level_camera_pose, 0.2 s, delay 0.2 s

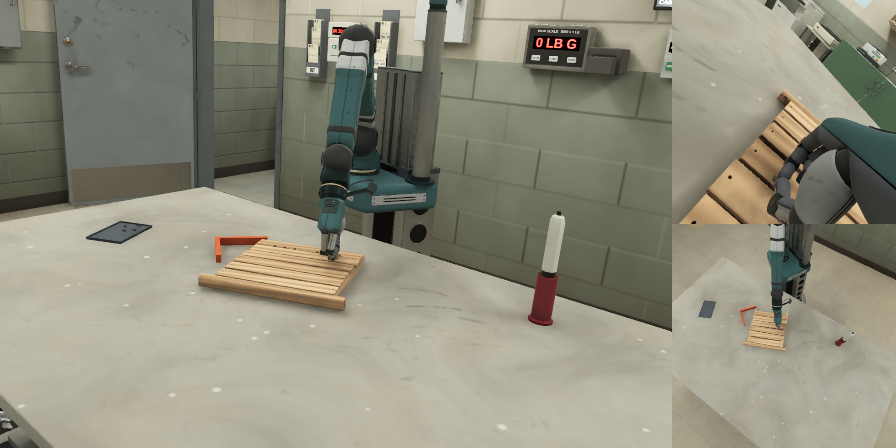R 21 467 1250, 6 100 -1, -23 1 -97, 0, tips 18 40 106, 19 53 108, 7 44 70. Base. Camera 501, 2 29 96, 100 -6 0
R505617562506600499477501403000t500500500i500500500m500500500 B500500500

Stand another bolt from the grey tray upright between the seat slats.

R505618563506600499477501403000t501501500i500499499
